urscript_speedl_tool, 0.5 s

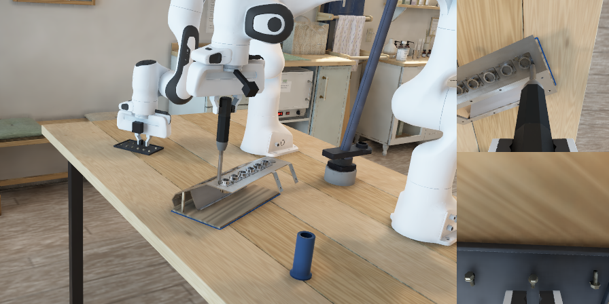R -253 572 1785, 0 100 0, 92 0 -38, 9. L 16 293 1230, 0 100 1, -83 0 -55, 28. Camera 595, 3 31 95, 100 -8 0

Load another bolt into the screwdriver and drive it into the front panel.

speedl(in_tool([0.000, 0.001, 0.004, 0.00, 0.00, 0.00]), a=5) # right
rq_move(224) # right
speedl(in_tool([0.000, 0.000, 0.000, 0.00, 0.00, 0.00]), a=5) # left
rq_move(255) # left
